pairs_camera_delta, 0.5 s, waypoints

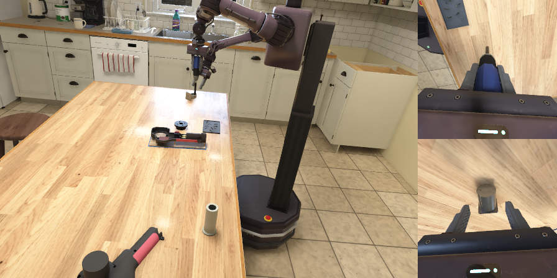R -80 -359 1955, -42 90 11, 70 40 -59, 64. L -68 -398 1611, -9 87 49, -95 -22 21, 32. Base. Camera 725, 9 -87 -48

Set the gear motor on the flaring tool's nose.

R: position x=-4 y=+11 z=+2 rotation rx=+0.0 ry=+0.1 rz=+0.5 grip=+6 | L: position x=+1 y=-1 z=-1 rotation rx=+0.1 ry=+0.0 rz=+0.0 grip=-32 | base forward=+0 left=+0 turn_left=+0.0
